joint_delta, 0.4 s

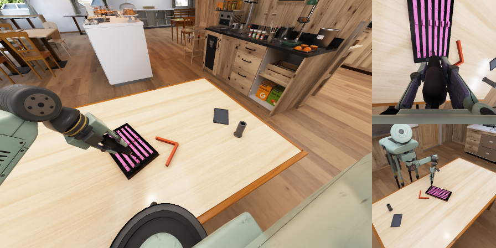R joints -85 91 62 125 65 95 -67, 578 77 173, 13 -30 -95, 34 -88 32, 31. Torso joints 578. Base. Head -26 45. Camera 229 -35 550, 63 -31 -71, -44 -90 0

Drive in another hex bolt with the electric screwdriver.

R619643538475491551403470 B500500500
